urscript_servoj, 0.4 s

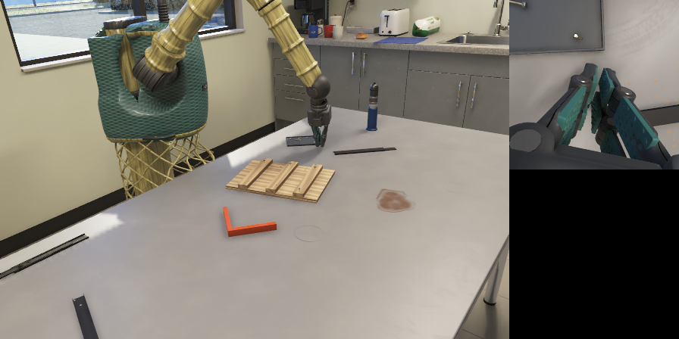R joints 136 9 0 106 19 -31 74, 733 -227 801, 3 27 -96, 99 -13 -1, 6. Torso joints 527. Base. Camera 831 -1718 1374, -22 88 -42, 98 21 -6
servoj([2.3755, 0.1568, -0.0060, 1.8500, 0.3365, -0.5407, 1.2973])
rq_move(241)
set_torso([0.527])
set_base([0.000, 0.000, 0.0000])

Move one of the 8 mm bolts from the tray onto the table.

servoj([2.3627, 0.1658, -0.0131, 1.8374, 0.3322, -0.5386, 1.2877])
rq_move(255)
set_base([0.000, 0.000, -0.0004])
